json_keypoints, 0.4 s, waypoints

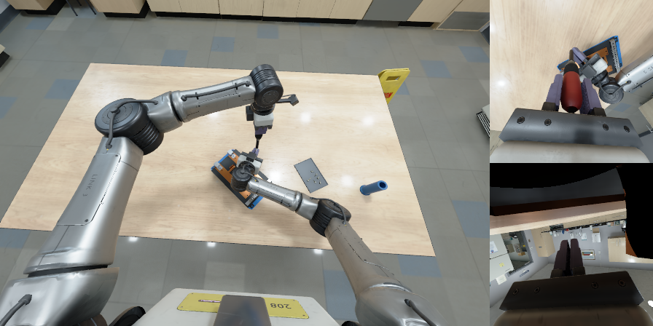R 527 -27 67, 85 -32 -42, 35 94 0, 3. L 542 -31 255, 0 -1 -100, -99 -17 0, 30. Base. Camera 216 3 737, 36 2 -93, 5 -100 0
{"right": {"points": [425.1, 10.5, 118.0, 523.1, -38.0, 67.2, 531.1, -16.6, 67.3]}, "left": {"points": [542.0, -30.6, 375.0, 517.5, -35.3, 255.0, 566.7, -27.1, 255.0]}, "base": [0.0, 0.0, 0.000]}

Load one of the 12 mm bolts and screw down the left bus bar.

{"right": {"points": [426.6, 12.3, 119.2, 525.2, -35.0, 68.8, 532.2, -16.3, 68.9]}, "left": {"points": [542.5, -30.3, 375.7, 532.5, -33.0, 255.8, 552.1, -29.0, 255.7]}}
